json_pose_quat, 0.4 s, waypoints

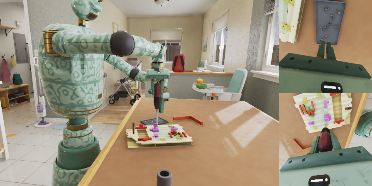R 488 -57 220, 1 -1 -100, -96 -26 -1, 34. L 506 104 72, -1 0 -100, -48 88 0, 8. Base. Camera 536 -992 410, -15 97 -20, 99 15 0
{"right": {"position": [0.488, -0.057, 0.220], "rotation": [0.000, -0.795, 0.607, -0.005], "gripper": 0.034}, "left": {"position": [0.506, 0.104, 0.072], "rotation": [0.005, 0.250, -0.968, 0.001], "gripper": 0.008}, "base": [0.000, 0.000, 0.000]}

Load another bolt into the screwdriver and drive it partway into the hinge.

{"right": {"position": [0.488, -0.057, 0.222], "rotation": [0.003, -0.794, 0.608, -0.001], "gripper": 0.024}, "left": {"position": [0.509, 0.110, 0.030], "rotation": [0.007, 0.262, -0.965, -0.002], "gripper": 0.009}}
